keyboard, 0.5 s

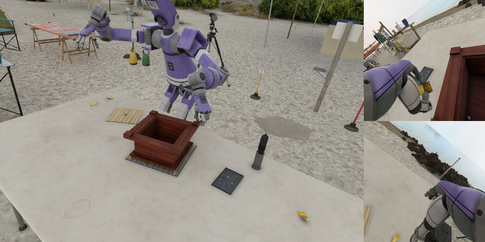R -537 363 1475, 0 100 0, -61 0 -79, 96, tips 15 -12 123, 21 106 124, 4 106 125, -13 107 122. L 129 576 1008, 1 100 -3, -39 4 92, 14, tips 17 -27 107, 18 -66 109, 6 -45 63, -10 -43 55. Base. Camera 763, 4 49 87, 100 -7 0

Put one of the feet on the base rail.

L> a2 r6 w24 x14
